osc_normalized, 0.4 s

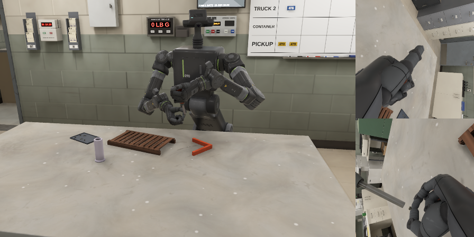R 509 137 166, 5 99 10, 77 2 -63, 0, tips 18 39 106, 20 51 107, 6 45 63, -10 43 56, -22 42 51. L 654 108 333, 25 -96 11, -79 -14 59, 0, tips 68 -94 80, 22 -42 73, 5 -36 67, -11 -34 65, -29 -44 73. Base. Camera 1807 708 618, -86 -41 -31, -43 90 -1

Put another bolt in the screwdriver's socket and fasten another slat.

[0.013, 0.002, 0.015, 0.016, -0.031, -0.113, 1.00, 0.000, 0.000, 0.000, 0.000, 0.000, 0.000, 0.000, 0.000, 0.000, 0.000, 0.000, 0.000, 0.000, 0.000, 0.000, 0.000, 0.000, 0.000, 0.000, 0.000, 0.000, 1.00, 0.000, 0.000, 0.000, 0.000, 0.000, 0.000, 0.000, 0.000, 0.000, 0.000, 0.000, 0.000, 0.000, 0.000, 0.000, 0.000, 0.000, 0.000]
